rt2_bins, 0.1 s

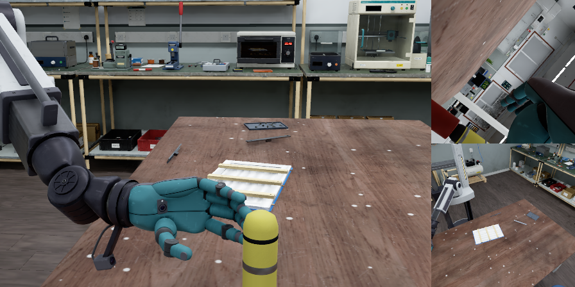R 605 -480 904, 57 -82 0, 82 57 0, 70, tips 15 5 122, 21 90 123, 4 90 123, -12 91 119, -28 90 103. Base. Camera 653 -992 1165, -9 96 -26, 100 9 0

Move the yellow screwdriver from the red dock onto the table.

0 130 124 128 128 128 128 63 128 128 128 128 128 128 128 128 128 128 128 128 128 128 128 128 128 128
